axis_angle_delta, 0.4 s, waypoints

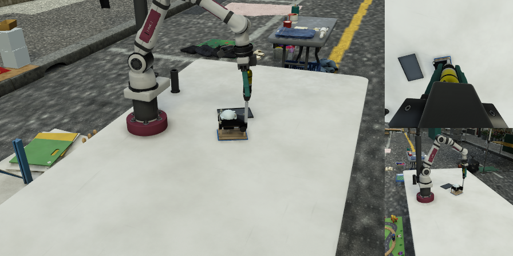R 419 52 962, 14 3 -99, 17 -99 0, 31. Camera 815 -1242 1535, -39 79 -47, 91 42 -4

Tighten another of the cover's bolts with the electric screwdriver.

position: 0.0 0.0 -0.5; rotation: 0.30 -0.83 0.47 0.1; gripper: 0.0
